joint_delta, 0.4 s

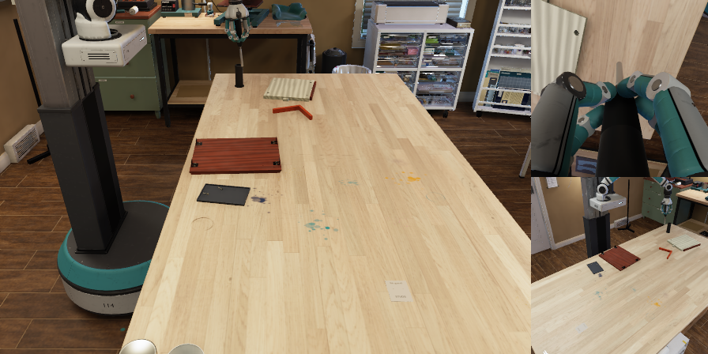R joints -45 42 83 -4 53 -89, 522 437 1028, 8 -1 -100, -72 69 -6, 26, tips 0 -19 145, 16 -11 145, 18 12 146, -8 21 145, -21 -1 145. Torso joints 775. Base. Camera 683 -1569 1505, -2 86 -52, 100 2 0

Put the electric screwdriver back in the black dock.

R449608299530619366485t500523485i469518474m470477474r518468473l537505472 B500500500
